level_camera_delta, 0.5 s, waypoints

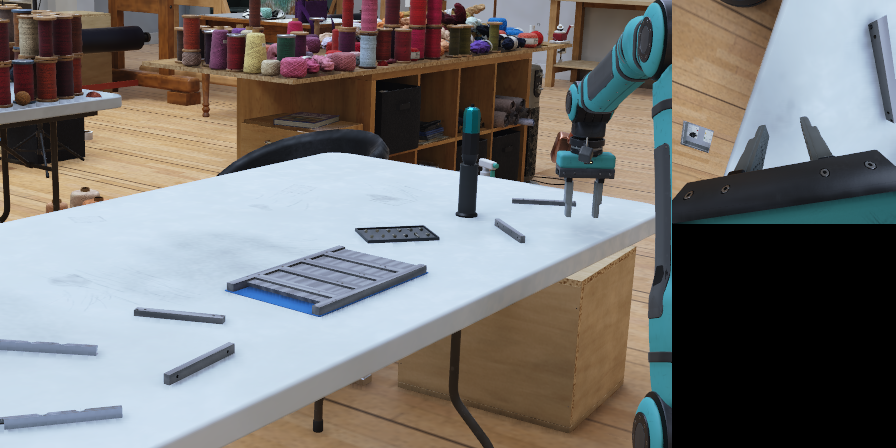R 517 527 2205, 0 100 -1, -100 0 1, 45. Base. Camera 572, 1 25 97, 100 -2 0

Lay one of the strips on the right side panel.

R362516480535473504500
